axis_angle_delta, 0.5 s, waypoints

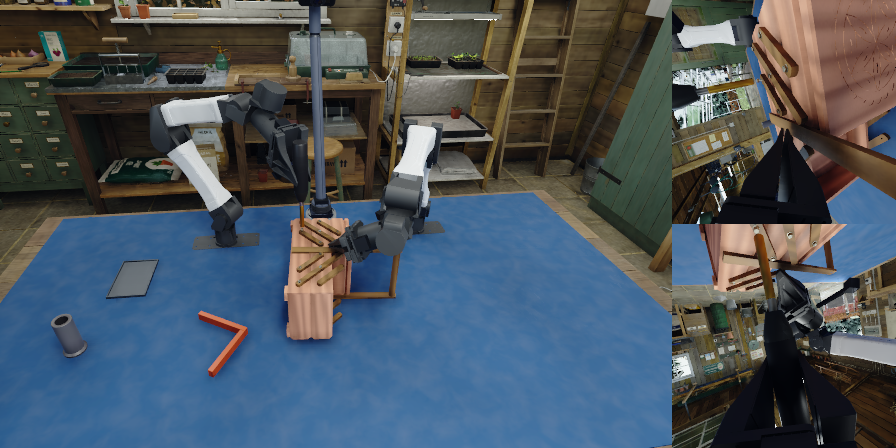R 268 -79 308, 82 48 -31, -50 86 0, 35. L 348 -13 174, -28 -84 -46, 45 31 -84, 3. Camera 1113 -134 744, -82 14 -55, 15 99 2

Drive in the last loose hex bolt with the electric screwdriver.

right position: 0.1 -0.1 -0.6; rotation: 0.27 -0.14 -0.95 0.2; gripper: 2.5
left position: 0.0 0.0 0.0; rotation: 0.57 -0.72 -0.39 0.1; gripper: 0.4
